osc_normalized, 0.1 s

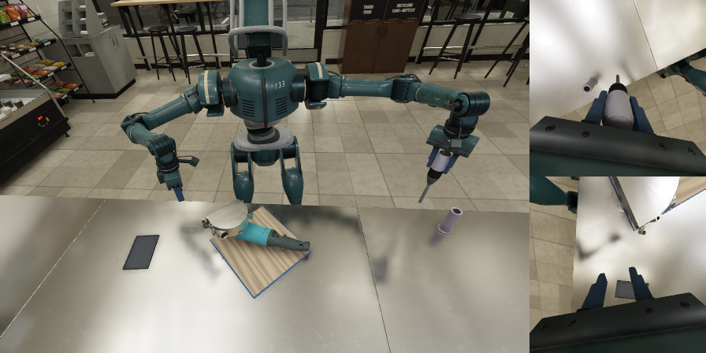R 400 -329 981, 1 0 -100, 94 33 1, 40. L 462 531 1080, 0 0 -100, -75 -66 0, 38. Base. Camera 1054 -17 1618, -75 0 -67, 5 100 -6

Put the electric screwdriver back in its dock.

[0.000, 0.000, 0.000, 0.000, 0.000, 0.000, 0.28, 0.000, 0.000, 0.000, 0.000, 0.000, 0.000, 1.00, 0.010, 0.068, -0.004]
